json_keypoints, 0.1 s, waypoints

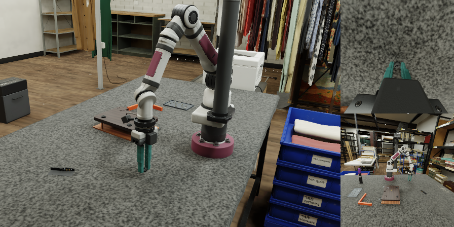R 142 321 41, -1 2 -100, 31 95 1, 20. Camera -286 1144 587, 36 -86 -36, -92 -40 4
{"arm": {"points": [143.9, 318.4, 160.5, 136.3, 301.8, 40.3, 148.7, 339.3, 40.8]}}

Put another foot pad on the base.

{"arm": {"points": [169.9, 328.2, 238.3, 148.9, 340.0, 120.3, 162.4, 355.3, 121.2]}}
